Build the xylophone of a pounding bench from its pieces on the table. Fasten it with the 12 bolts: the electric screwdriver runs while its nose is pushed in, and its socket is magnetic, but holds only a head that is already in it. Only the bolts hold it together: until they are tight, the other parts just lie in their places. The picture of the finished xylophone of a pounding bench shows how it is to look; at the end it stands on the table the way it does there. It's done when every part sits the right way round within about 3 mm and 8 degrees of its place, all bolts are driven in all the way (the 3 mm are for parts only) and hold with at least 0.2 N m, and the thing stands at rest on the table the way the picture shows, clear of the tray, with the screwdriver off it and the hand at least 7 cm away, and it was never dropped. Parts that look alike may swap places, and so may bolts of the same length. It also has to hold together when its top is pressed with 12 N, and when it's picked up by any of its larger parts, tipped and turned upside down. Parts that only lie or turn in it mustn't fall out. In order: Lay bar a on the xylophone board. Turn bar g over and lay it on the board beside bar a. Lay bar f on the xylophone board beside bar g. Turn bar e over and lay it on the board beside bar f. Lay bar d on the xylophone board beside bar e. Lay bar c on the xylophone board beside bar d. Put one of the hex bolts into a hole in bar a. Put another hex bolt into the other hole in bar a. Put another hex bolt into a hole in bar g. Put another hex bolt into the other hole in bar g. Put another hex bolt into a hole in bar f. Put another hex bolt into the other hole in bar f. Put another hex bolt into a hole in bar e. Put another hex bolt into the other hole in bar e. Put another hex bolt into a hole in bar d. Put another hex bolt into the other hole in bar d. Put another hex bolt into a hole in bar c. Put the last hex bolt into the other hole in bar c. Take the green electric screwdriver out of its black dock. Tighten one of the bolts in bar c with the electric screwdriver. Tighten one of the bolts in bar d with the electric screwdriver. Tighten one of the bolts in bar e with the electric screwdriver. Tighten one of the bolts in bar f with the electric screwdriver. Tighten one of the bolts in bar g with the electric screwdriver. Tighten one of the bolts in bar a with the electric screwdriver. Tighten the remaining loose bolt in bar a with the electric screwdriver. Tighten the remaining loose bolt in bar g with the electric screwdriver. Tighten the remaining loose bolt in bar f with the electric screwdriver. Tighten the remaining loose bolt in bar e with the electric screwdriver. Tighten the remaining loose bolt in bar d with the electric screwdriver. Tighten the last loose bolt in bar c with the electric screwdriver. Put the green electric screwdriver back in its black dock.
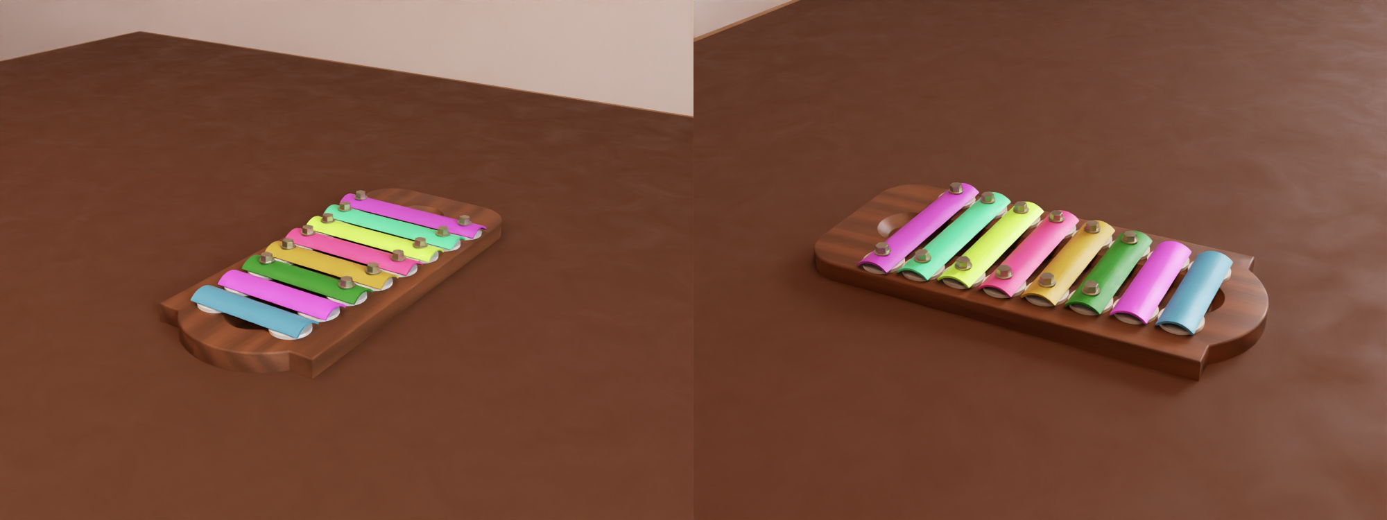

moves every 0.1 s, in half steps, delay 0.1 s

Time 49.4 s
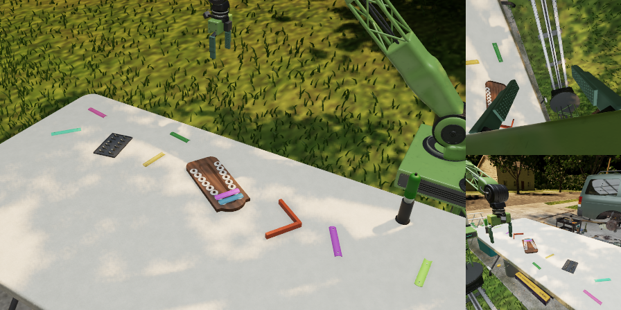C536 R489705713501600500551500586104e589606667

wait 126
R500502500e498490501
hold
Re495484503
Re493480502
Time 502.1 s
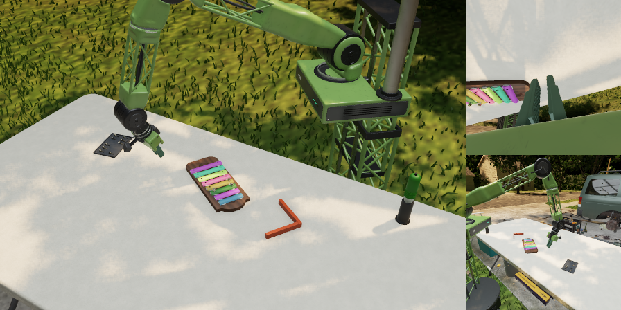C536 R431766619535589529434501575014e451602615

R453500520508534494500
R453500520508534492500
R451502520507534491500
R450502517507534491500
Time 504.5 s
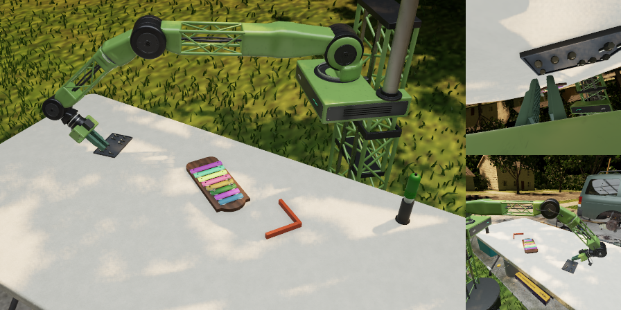C536 R381773638574564477530499595014e427664657

R498502499
hold
hold
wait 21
R507502498
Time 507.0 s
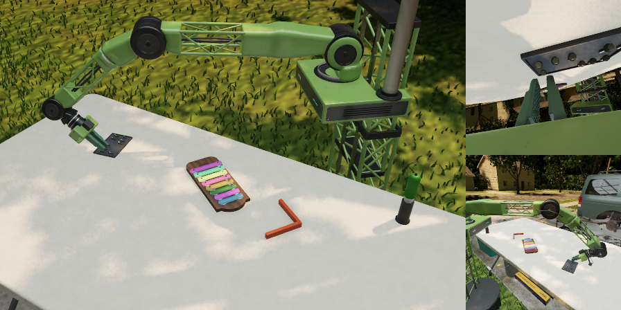C536 R381774637574564477530499595014e427664657

R516506496498498499500
R518510497
R513512497500498500500
R509512498
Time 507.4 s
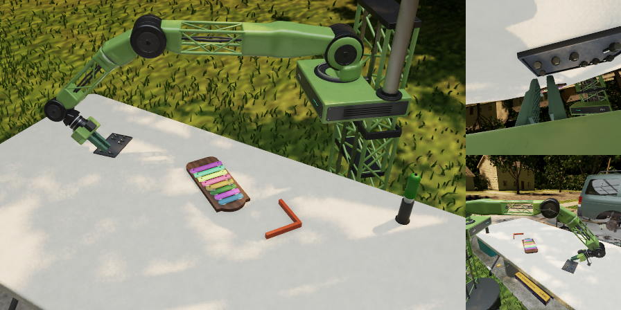C536 R384775637574563477529500596014e427663656

R505510497
R504508499
R502504499
R502502501
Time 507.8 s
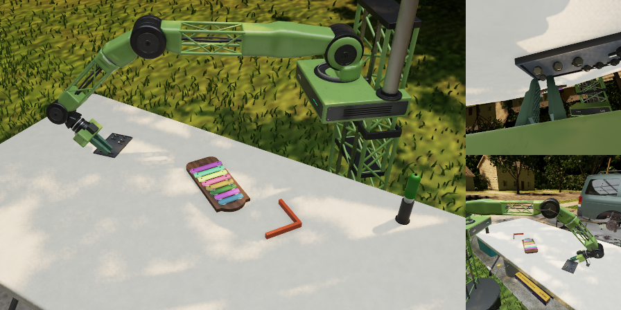C536 R385777636574563478529500596014e427663655

R502502501
hold
hold
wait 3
R500500500500500500486
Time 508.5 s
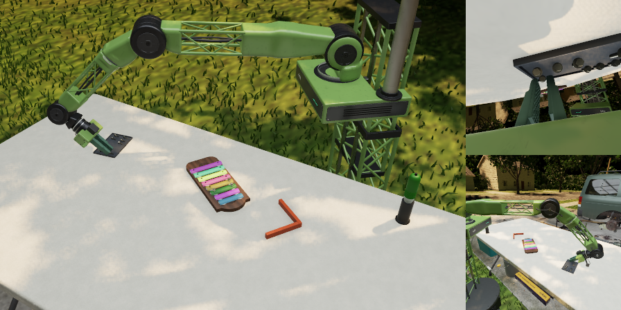C536 R385777637574563478529500596014e427663655

hold
hold
hold
hold
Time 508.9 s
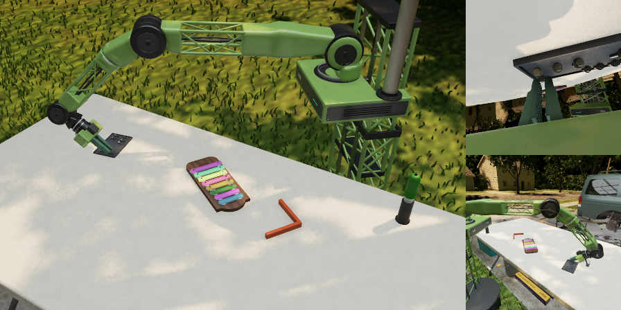C536 R385777637574563478529500596008e427663655

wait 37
R500496500
R504478499499498502500
R509462496503494505500
R516454494505488512500
R524458490507482519500
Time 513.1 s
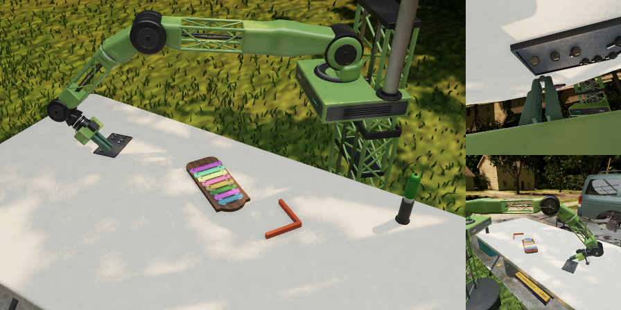C536 R386773636573565480527500596008e427657655

R533464484509476521500
R543474479509470519500
R546486475507468519500
R546492475505468518500
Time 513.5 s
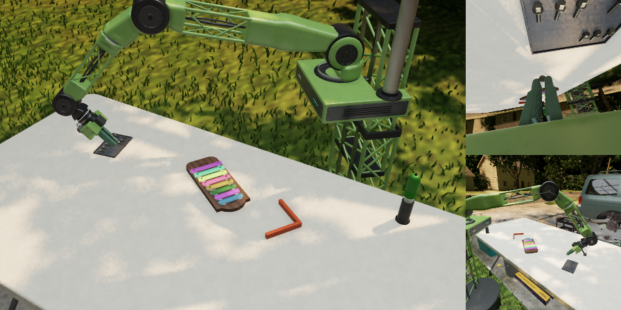C536 R395766632564577498507496600008e434631642

R548496478503468518500
R548498478504466516500
R546498477502466515500
R542498474500466515500
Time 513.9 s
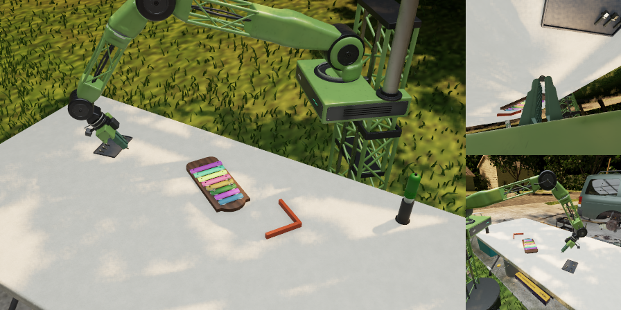C536 R405765628552584515482493598008e440617630

R544498475499466512500
R544500475497466512500
R544500477495466511500
R545502479495466511500
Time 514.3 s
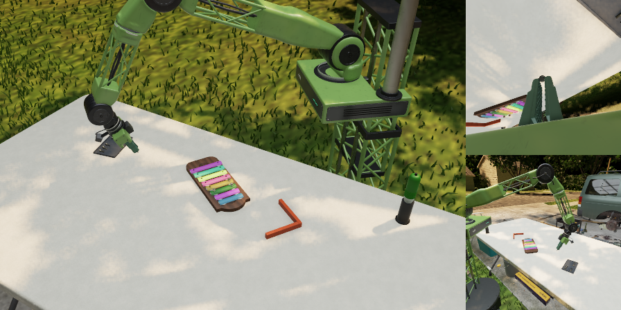C536 R413765623540588525461492592008e445609622

R541502478493466510500
R541502478493466510500
R542500476492466508500
R542498474490466508500
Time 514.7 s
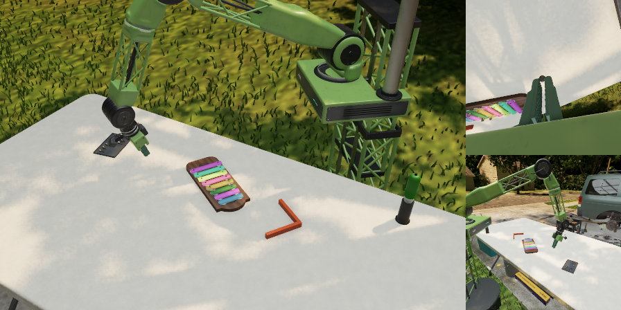C536 R422766618525592529439492579008e452601614

R542500476490466508500
R542502476488466507500
R542504474486466505500
R544504475486468505500
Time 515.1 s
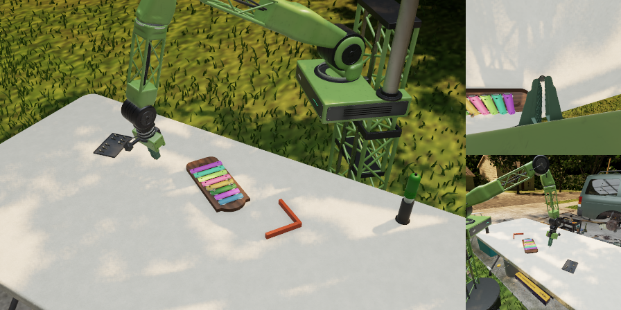C536 R432766611510596525418494558008e459593607

R544500475484468504500
R545498473482468503500
R545500471482470503500
R546502469481470503500
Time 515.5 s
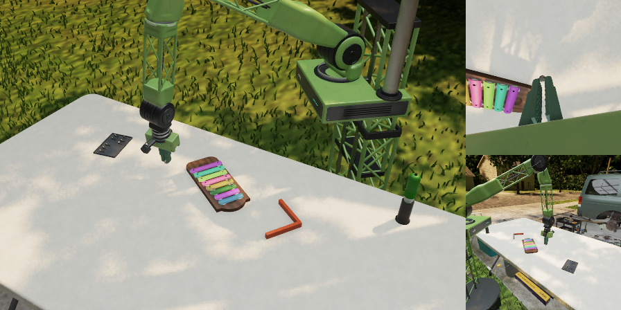C536 R442766605502599515407496536008e463589604

R547502472479470502500
R549500472477470500500
R552500471477472500500
R554500471477472500500
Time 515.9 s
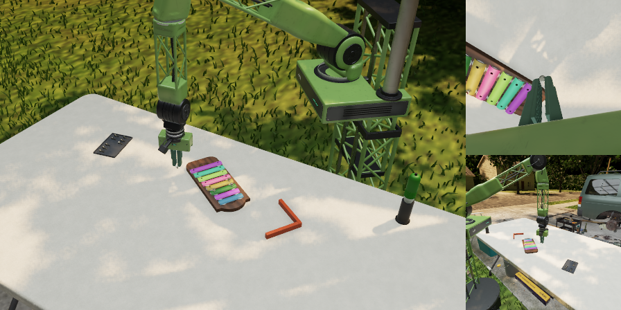C536 R452767598498600499401499514008e464587603

R554500471475472499500
R552500469472474496500
R552502469472476496500
R551504473472478496500
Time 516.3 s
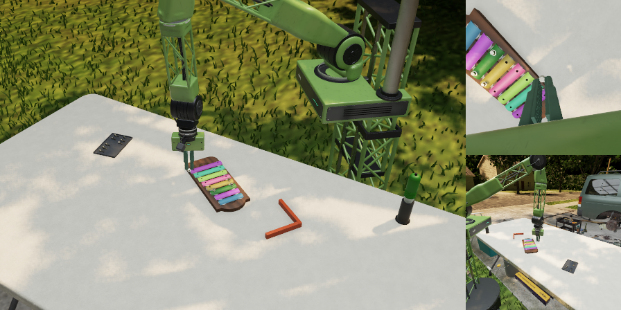C536 R463766590501598480400500493008e463588603

R548506476472480494500
R541510478474482495500
R534512480481486495500
R527512485487490496500
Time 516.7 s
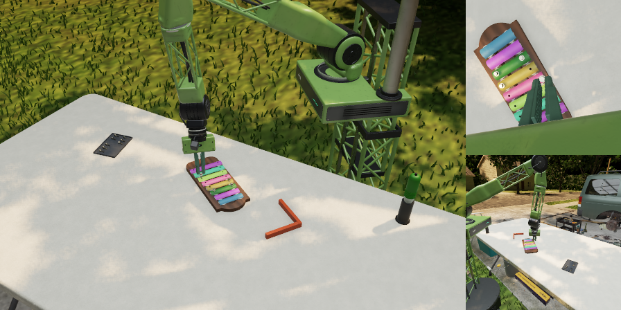C536 R473768584508592462402500478008e459594605

R522512489
R517512492
R512510493
R509506498
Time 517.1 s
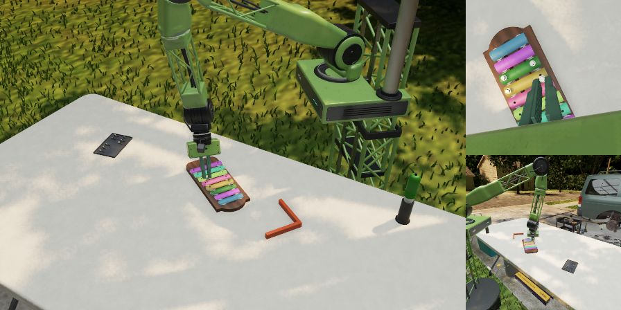C536 R478770581510591459403500475008e458598602

R504504499
R502502499
R502502499
hold
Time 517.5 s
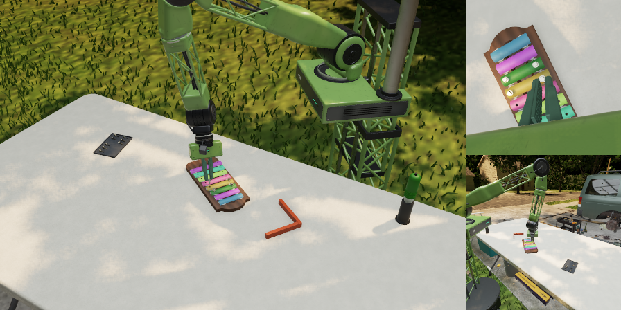C536 R479771581510591459403500475008e458598601

hold
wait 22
R501504498
R501508498
R499510498
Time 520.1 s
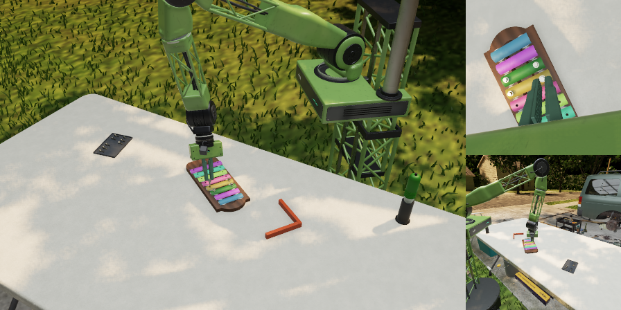C536 R479772581510591459403500475008e458599601

R500510500
R500508500
hold
R499502502
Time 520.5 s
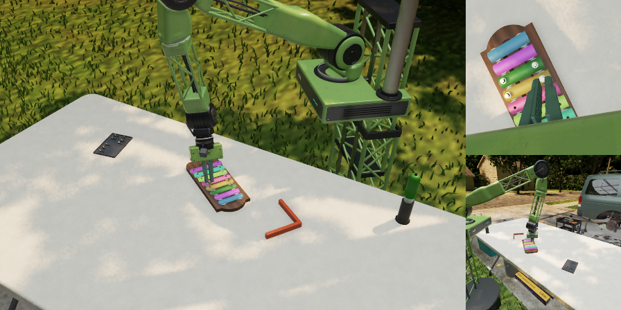C536 R479774581510591459403500475008e457601600

hold
R499502502
R498502499
R499502498
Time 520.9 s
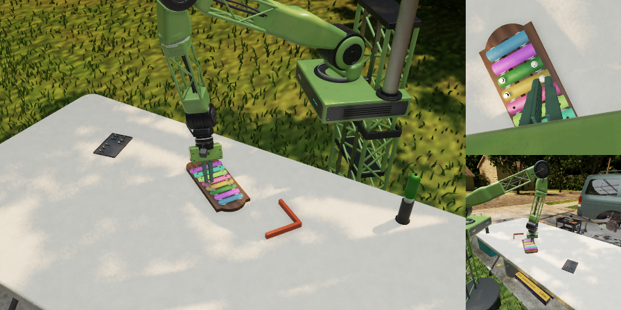C536 R479774581510591459403500475008e457601601

hold
R502500499
hold
R504500501
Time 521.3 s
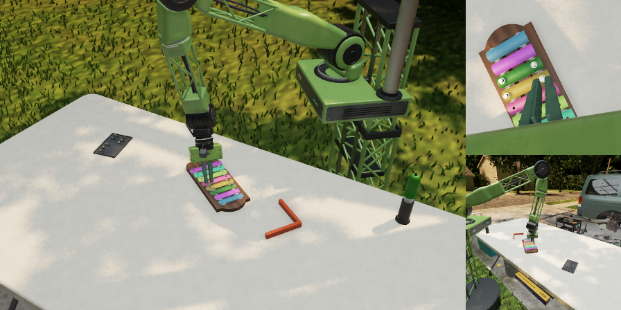C536 R479774581510591459403500475008e457601600

hold
hold
R499502502
hold
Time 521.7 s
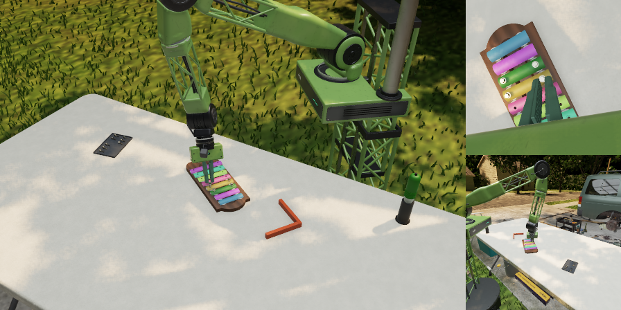C536 R479774581510591459403500475008e457602600

R500502500
R501502498
R499504498
R499506498
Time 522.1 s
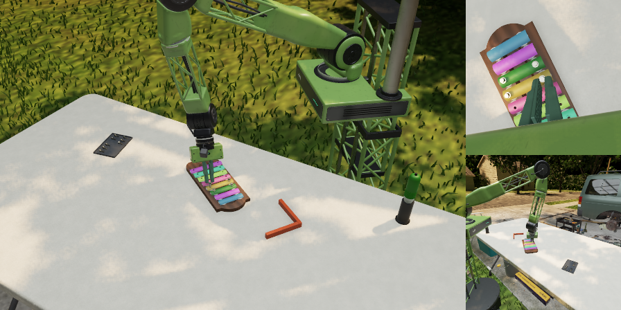C536 R479774581510591459403500475008e457602600

R499508498
R499512498
R500500500500500500500
hold
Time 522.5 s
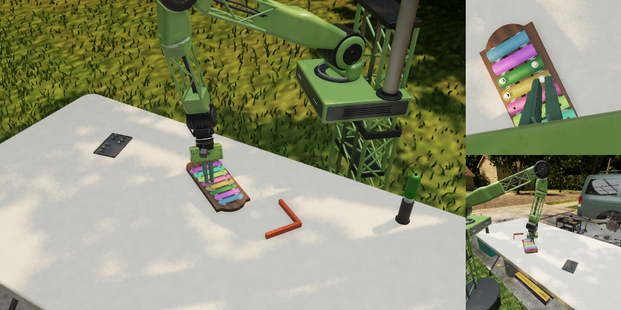C536 R479774581510590458403500475008e457602600

R500500500
hold
hold
hold
hold
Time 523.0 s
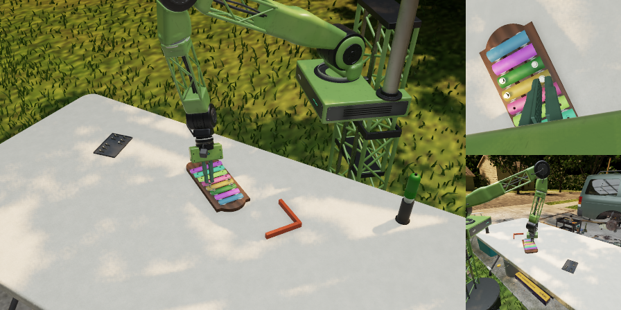C536 R479774581510590459403500475008e457602600

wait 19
R500502500
R499502502
hold
R501502502
R502502501
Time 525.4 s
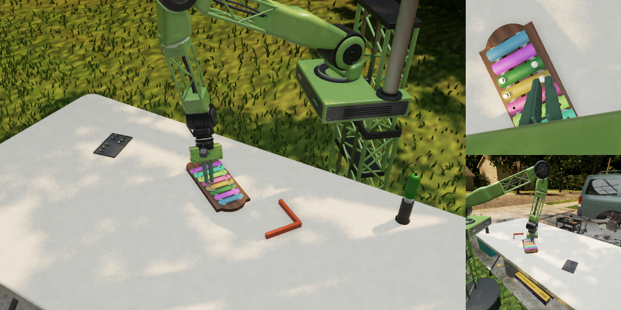C536 R479774581510590458403500475008e457602601

R502504499
R503504497
R501502496
R499500498
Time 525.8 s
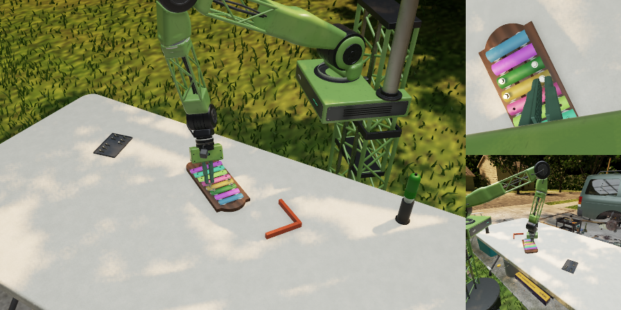C536 R479775581510590459403500475008e457602600

R496500499
R497500503
R501500504
hold
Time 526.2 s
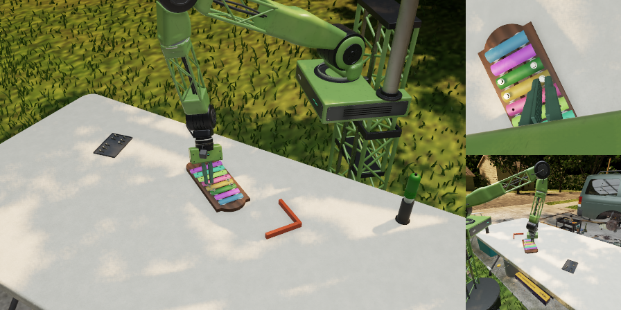C536 R479775581510590459403500475008e457602600

R502502501
hold
R501502498
R499502498
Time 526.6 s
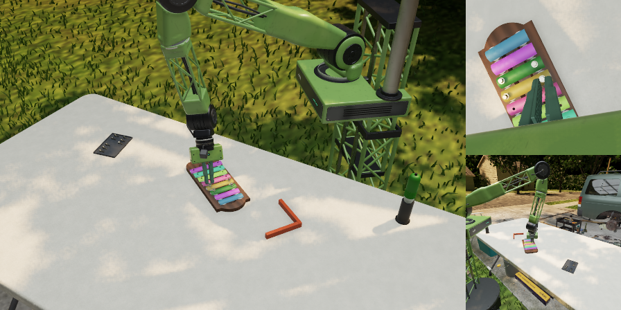C536 R479775581510590459403500475008e457603600

R499504498
R500506500
R500506500
R500504500
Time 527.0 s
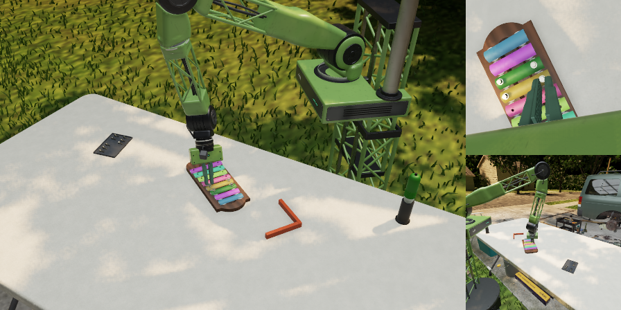C536 R479776581510590459403500475008e456604600

hold
R500504500
hold
hold
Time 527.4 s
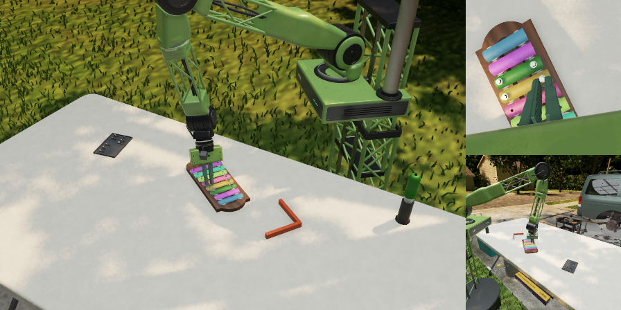C536 R479776581510590458403500475008e456604600

hold
hold
hold
hold
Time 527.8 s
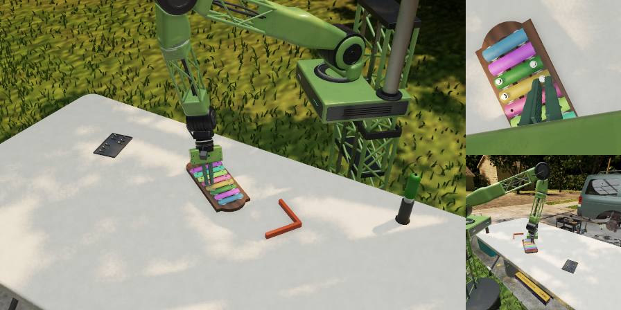C536 R479776581510590458403500475008e456604600

hold
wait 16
R501502498500500500514
R501502498500500500506
hold
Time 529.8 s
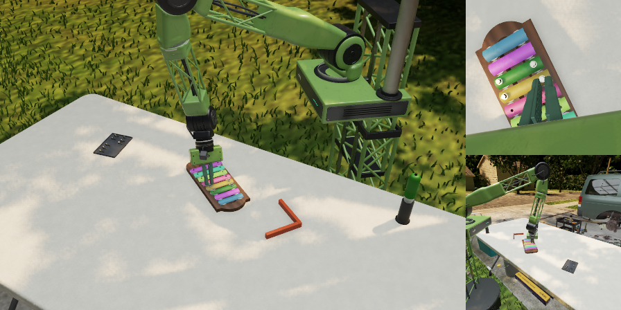C536 R479776581510590458403500475010e456604600

hold
hold
hold
hold
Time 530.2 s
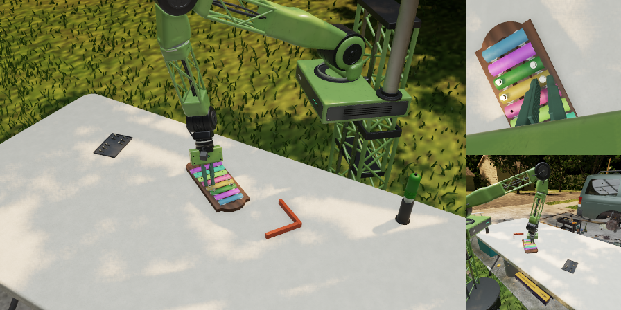C536 R479777581510590458403500475014e456604600

hold
hold
hold
hold
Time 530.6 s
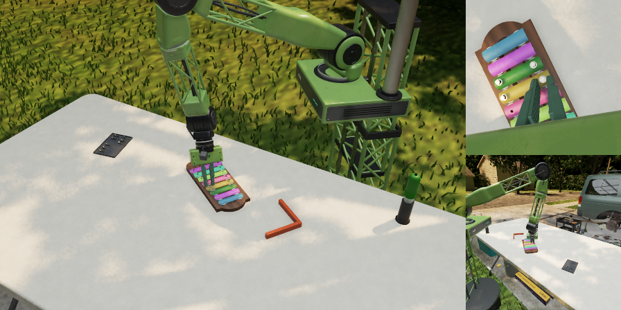C536 R479777581510590458403500475014e456604600

hold
hold
hold
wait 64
R497490503502502501500
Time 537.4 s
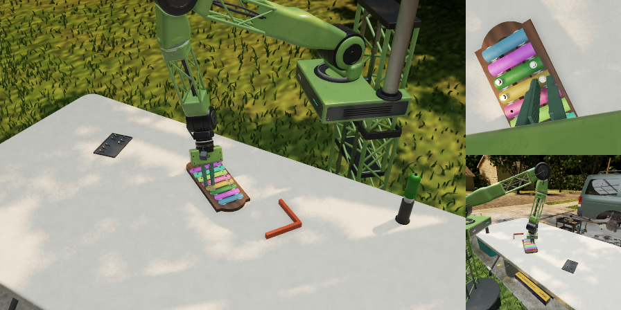C536 R479777581510590458403500475014e456604600

R490476506506502502500
R480466513512506501500
R467466522520514503500
R456474531526520503500
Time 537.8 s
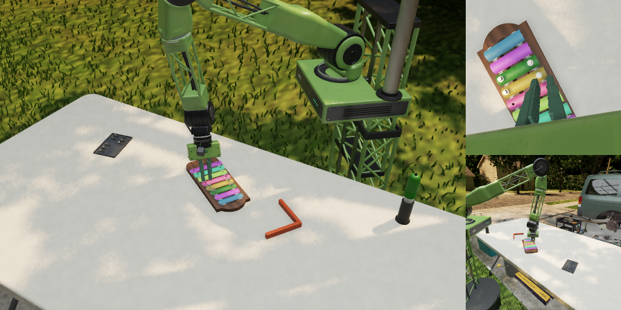C536 R474770584507594466402500481014e461595601

R449484536528522504500
R442492538528524504500
R443498540529526502500
R446500539527528499500
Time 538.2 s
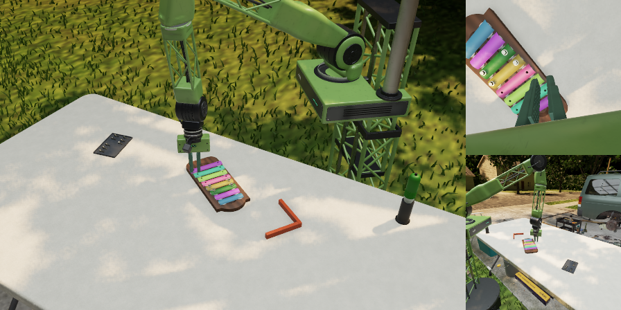C536 R463768593501599486400501499014e464589603

R447500535527528499500
R445498533527528501500
R447498533525530501500
R447498535521532498500
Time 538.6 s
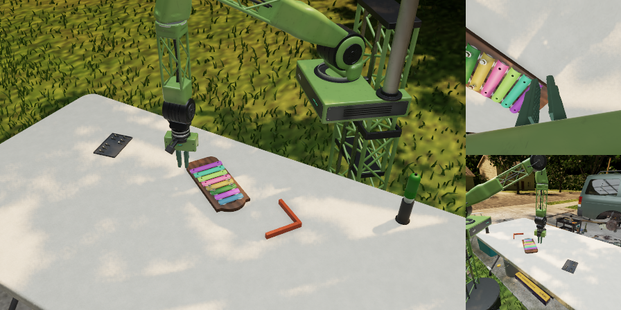C536 R453768600501600502402500519014e464588603

R449496536522532496500
R449500536520532495500
R447504533519532497500
R447502535518532497500
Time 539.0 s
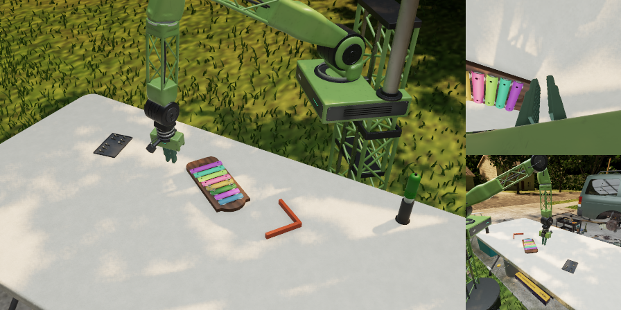C536 R442768609506598516409499542014e461590606

R449498534518532497500
R451496534516532496500
R454500533514534494500
R454502533512534493500
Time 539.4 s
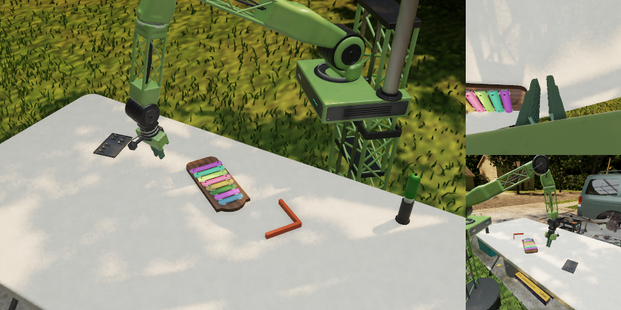C536 R430767618517595526425495566014e455596613

R452502530512534493500
R455498527512534493500
R457498528510534492500
R457500529509534490500
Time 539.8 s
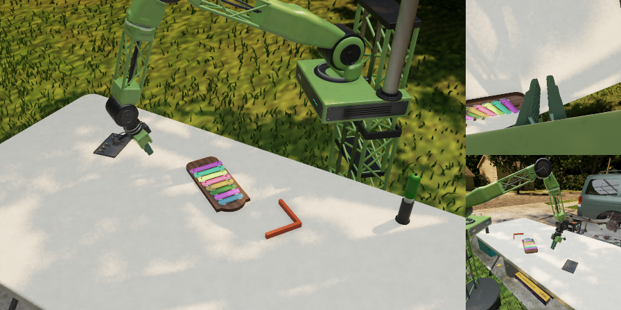C536 R421767624530591528445493583014e449603620

R454500531507534490500
R452502530505534489500
R450500530505534489500
R450500530503534488500
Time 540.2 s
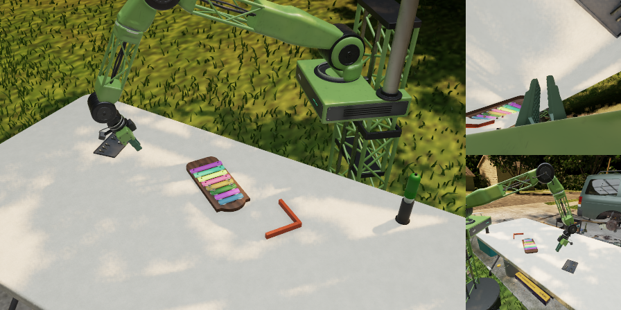C536 R411766631545587522468492594014e442613630

R448500529503536488500
R448500531502534486500
R448500531500534485500
R449502534498534485500
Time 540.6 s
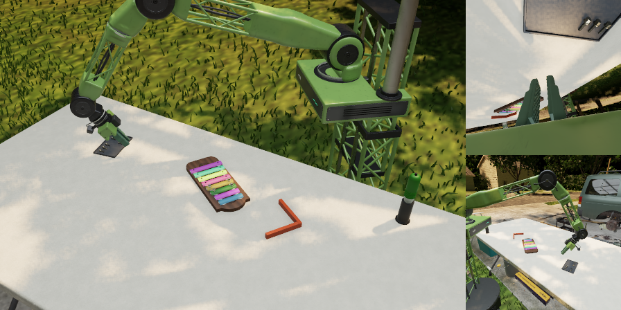C536 R400766637558581509494493600014e435625642

R448504531496534484500
R445506533494532484500
R443504534494532484500
R443506534492530483500
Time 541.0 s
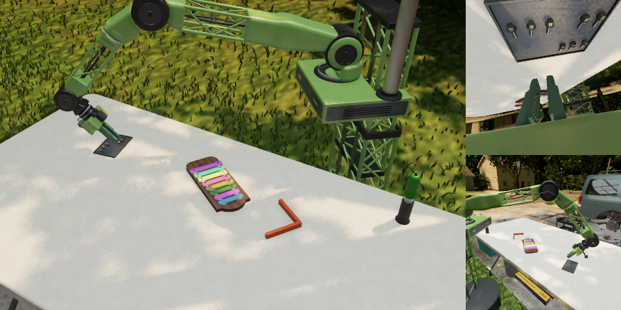C536 R388766645567573491518496598014e430641655

R448516531490528483500
R457522528492522485500
R467524522492516490500
R477522516495510495500
